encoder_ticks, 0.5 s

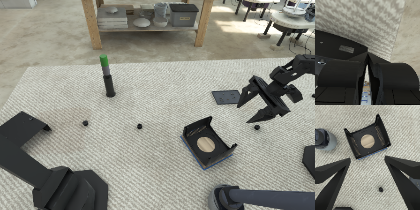R joints 62 -5 105 12 61 -33, 216 -103 192, -1 38 -93, 100 1 0, 66. L joints -67 17 109 36 56 -103, 307 802 48, 48 -12 -87, 26 97 0, 0. Camera -121 261 625, 67 -13 -73, -14 -99 5
2749,1993,3238,2185,2746,1675,66,1283,2237,3285,2457,2684,872,0

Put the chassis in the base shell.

2749,1993,3238,2185,2746,1675,66,1357,2306,3172,2423,2781,798,0
